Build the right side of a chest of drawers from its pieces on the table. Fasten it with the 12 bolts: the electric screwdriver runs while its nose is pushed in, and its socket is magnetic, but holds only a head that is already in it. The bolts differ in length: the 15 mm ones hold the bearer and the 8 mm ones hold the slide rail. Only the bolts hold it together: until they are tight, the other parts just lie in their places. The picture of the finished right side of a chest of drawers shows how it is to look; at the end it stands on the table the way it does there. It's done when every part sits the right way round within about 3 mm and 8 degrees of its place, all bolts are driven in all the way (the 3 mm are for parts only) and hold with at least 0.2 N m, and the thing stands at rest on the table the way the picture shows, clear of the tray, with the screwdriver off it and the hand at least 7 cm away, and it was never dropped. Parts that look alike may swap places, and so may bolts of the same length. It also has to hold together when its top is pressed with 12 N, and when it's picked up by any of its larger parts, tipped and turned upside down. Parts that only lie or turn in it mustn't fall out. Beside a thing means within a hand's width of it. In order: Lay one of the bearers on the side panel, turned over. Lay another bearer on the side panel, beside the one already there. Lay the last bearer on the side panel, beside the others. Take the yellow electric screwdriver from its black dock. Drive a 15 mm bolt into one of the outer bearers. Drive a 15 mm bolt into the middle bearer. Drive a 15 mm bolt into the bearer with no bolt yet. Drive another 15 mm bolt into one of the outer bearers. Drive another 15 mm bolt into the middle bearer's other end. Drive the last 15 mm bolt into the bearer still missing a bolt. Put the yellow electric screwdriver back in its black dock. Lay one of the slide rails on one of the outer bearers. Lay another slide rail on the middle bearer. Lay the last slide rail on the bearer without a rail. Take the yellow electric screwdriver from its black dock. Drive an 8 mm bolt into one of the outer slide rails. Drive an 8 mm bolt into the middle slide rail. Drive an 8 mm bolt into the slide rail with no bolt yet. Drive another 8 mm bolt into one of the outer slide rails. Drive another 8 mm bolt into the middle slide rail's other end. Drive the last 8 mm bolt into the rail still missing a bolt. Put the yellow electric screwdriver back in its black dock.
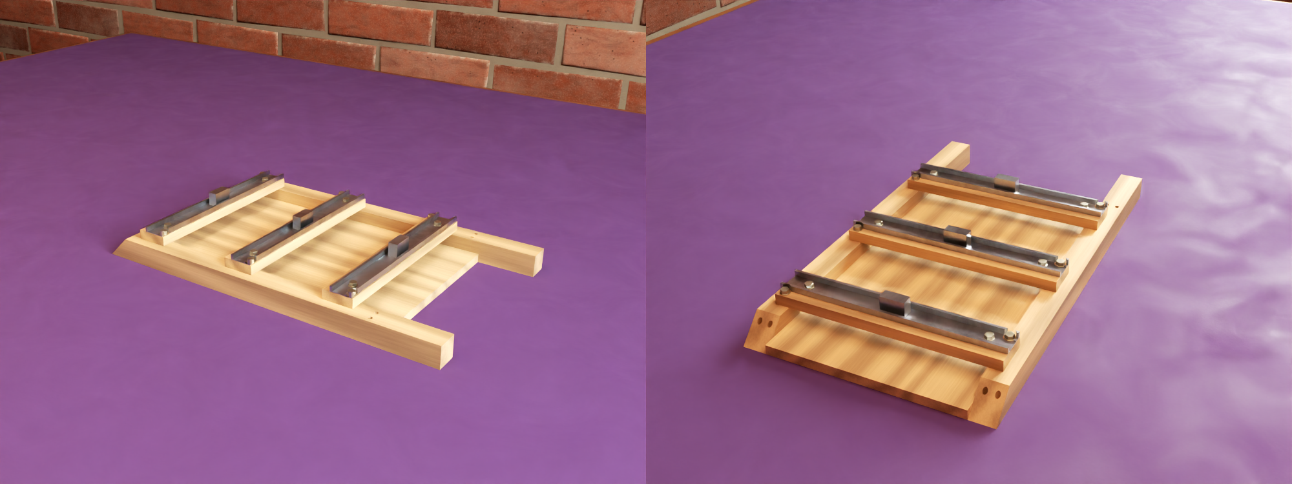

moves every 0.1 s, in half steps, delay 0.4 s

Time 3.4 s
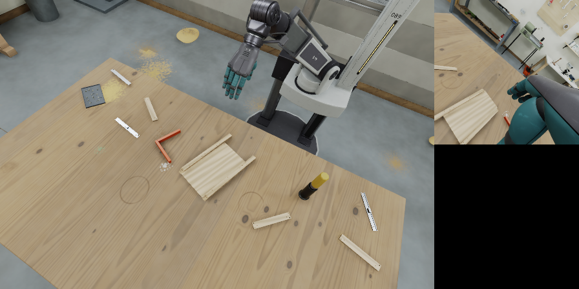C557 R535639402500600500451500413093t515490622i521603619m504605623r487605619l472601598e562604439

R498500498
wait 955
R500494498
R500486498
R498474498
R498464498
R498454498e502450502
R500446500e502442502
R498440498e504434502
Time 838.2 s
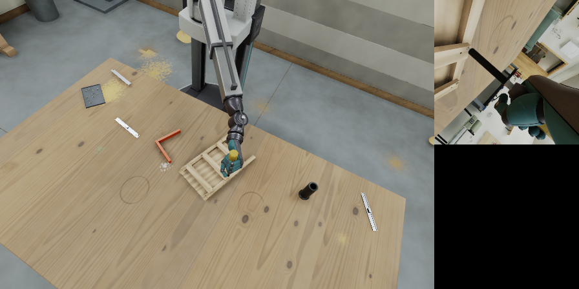C557 R521700349427510432568516429000t536565602i519531574m505528574r492526568l480527568e533680425

R500506500
R500506500l503501486
hold
R498508500r500501489
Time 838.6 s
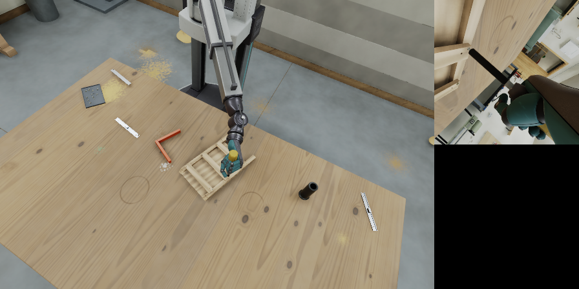C557 R521701349427510432568516429000t536565602i519531574m505528574r492526568l480527568e533680425

Rt498502499
Rt498500500
hold
Rl502501486
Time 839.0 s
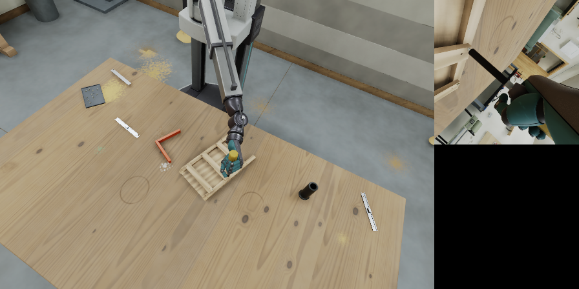C557 R521701349427510432568516429000t536566602i519531574m505528574r492526568l480527568e533680424

R500508500
Ri501500494
hold
hold
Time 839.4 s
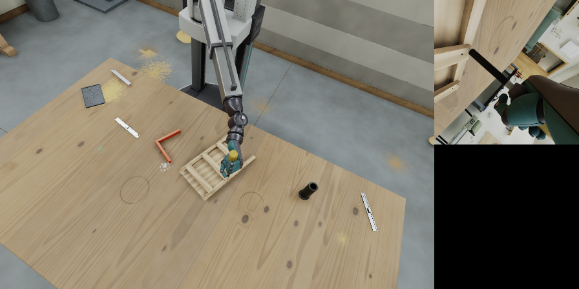C557 R521701348427511432568516429000t536565602i519531574m505528574r492526568l480527568e533680424

R498508500
hold
hold
Rl503501485
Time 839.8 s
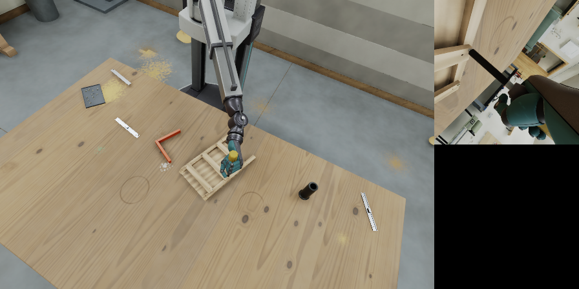C557 R521701348427511432568516429000t536565602i519532574m505528574r491526568l479527568e533680424

hold
hold
hold
hold
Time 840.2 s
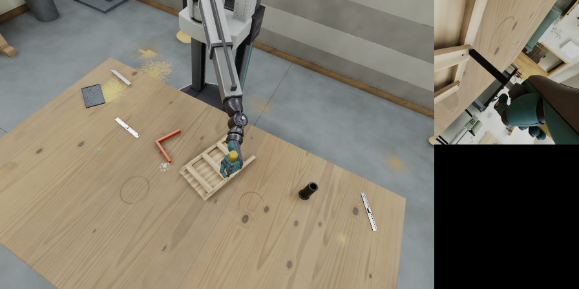C557 R521701348427511432568516429000t536565602i519532573m505528574r491526568l479527568e533680424

hold
Ri500499494
hold
hold
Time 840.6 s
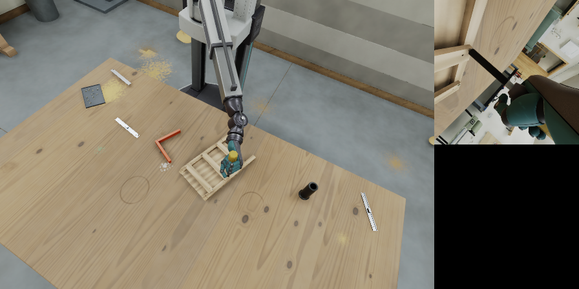C557 R521701348427511432568516429000t536565602i519532573m505528574r491526568l479527568e533680424

R498508502
hold
Ri501499495
R500508500
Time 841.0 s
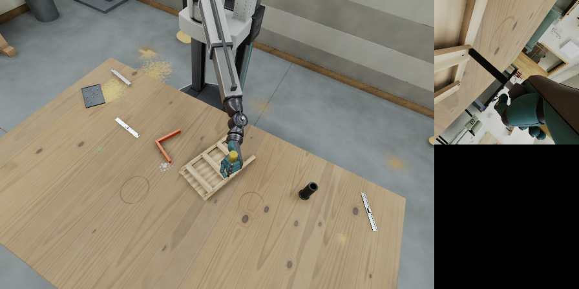C557 R521702348427511432568516429000t536565602i519532573m505528574r491526568l479527568e533680424

hold
hold
R498508500i502499494
hold
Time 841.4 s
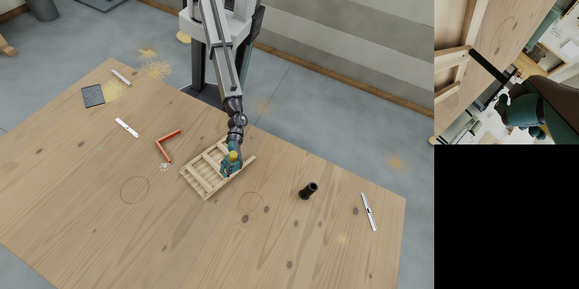C557 R521702349427511432568516429000t535565602i519531574m505528574r491526568l479527568e533681424

Rr501502490
hold
R498508502
Rl504501485
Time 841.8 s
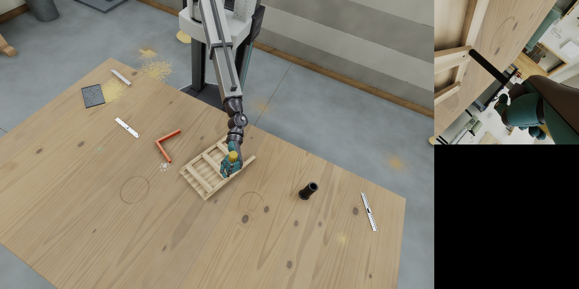C557 R521702348427511432568516429000t536565602i519531574m505528574r491526568l479527568e533681424

R500508500
Rm500501500r500501489
Rl503500484
R498508502
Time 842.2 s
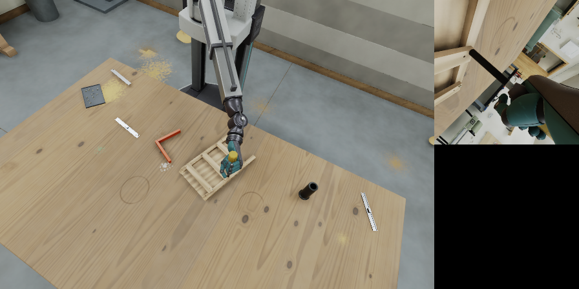C557 R521702349427511432568516429000t536565602i519531574m505528574r492526569l479527568e533681424

hold
Ri501499494
hold
hold
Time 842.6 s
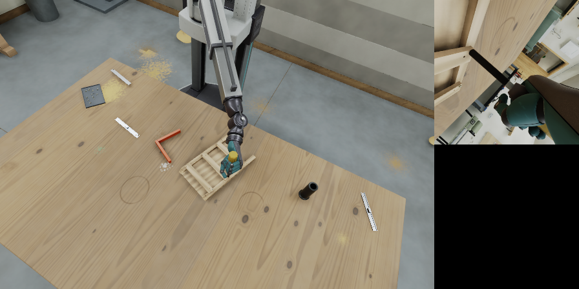C557 R521702348427511432568516429000t536565602i519531574m505529574r492526569l479527568e533681424

Rl503500484
Rm500499499
hold
Rr501501489
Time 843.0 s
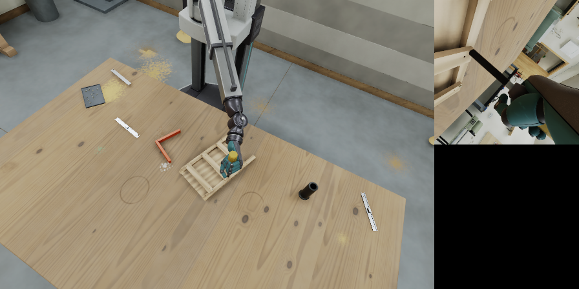C557 R521702349427511432568516429000t536565602i519531574m505529574r492526569l479527568e533681424

hold
R500502500
R498494500
R500498492512500503500l503500485
R501508478526500504500r500501489
R500514468534498504500m501501500
R498516468536498502500
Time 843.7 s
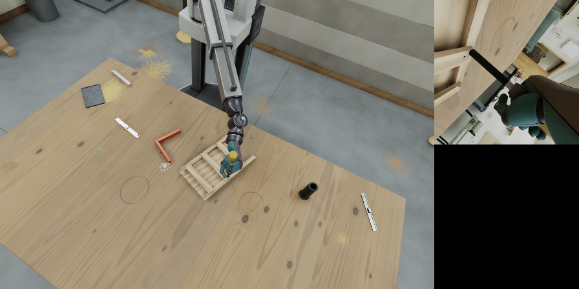C557 R521702348427511432568516429000t536565602i519531574m505528574r492526568l479527568e533680424

R498518466536498502500
R500522468536498502500
R501514476526498500500l503501485
R499500488m499500500
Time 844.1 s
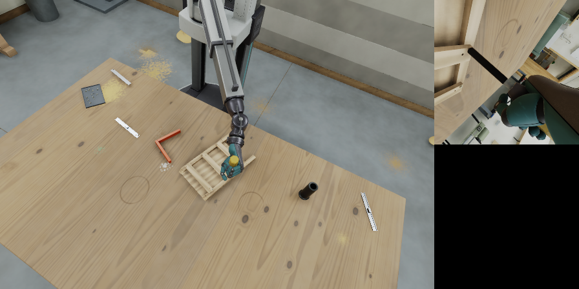C557 R521703344427521435568530433000t536565602i519531574m506529574r492526568l479527568e533674415

R498490494
R498484494
R498486496
hold
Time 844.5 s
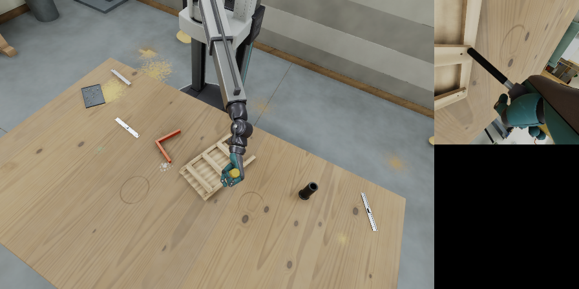C557 R522707338427534441568544441000t536564602i519531573m506529574r492526568l479527568e534669406

R500496500500500500500l503501485
R500498500i501500494
hold
hold
